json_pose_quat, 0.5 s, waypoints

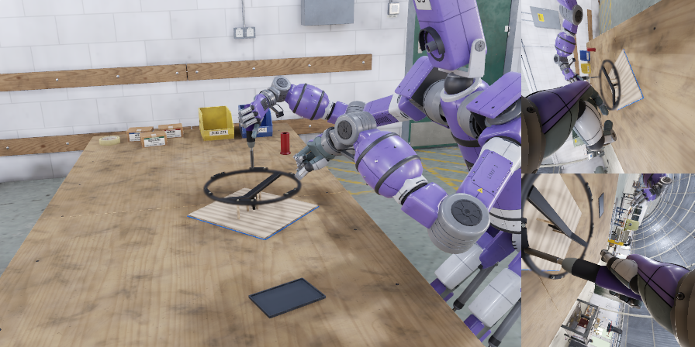R 631 -458 256, 92 -2 -39, 3 100 0, 0, tips 65 96 78, 21 39 87, 5 33 77, -11 27 64. L 544 35 230, 75 -16 -64, 29 95 10, 4, tips 17 -33 106, 18 -61 108, 6 -44 74, -10 -40 66. Base. Camera 814 1195 646, -15 -93 -32, -98 17 -4
{"right": {"position": [0.631, -0.458, 0.256], "rotation": [0.550, 0.011, 0.835, -0.006], "gripper": 0.000, "thumb": [0.065, 0.096, 0.078], "index": [0.021, 0.039, 0.087], "middle": [0.005, 0.033, 0.077], "ring": [-0.011, 0.027, 0.064]}, "left": {"position": [0.544, 0.035, 0.230], "rotation": [0.425, 0.152, 0.892, -0.019], "gripper": 0.004, "thumb": [0.017, -0.033, 0.106], "index": [0.018, -0.061, 0.108], "middle": [0.006, -0.044, 0.074], "ring": [-0.010, -0.040, 0.066]}, "base": [0.000, 0.000, 0.000]}

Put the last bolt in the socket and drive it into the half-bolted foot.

{"right": {"position": [0.631, -0.459, 0.250], "rotation": [0.554, 0.011, 0.833, -0.007], "thumb": [0.064, 0.096, 0.080], "index": [0.022, 0.039, 0.078], "middle": [0.006, 0.035, 0.067], "ring": [-0.012, 0.031, 0.058]}, "left": {"position": [0.545, 0.035, 0.230], "gripper": 0.005, "thumb": [0.018, -0.033, 0.107], "index": [0.018, -0.062, 0.108], "middle": [0.006, -0.044, 0.075]}}
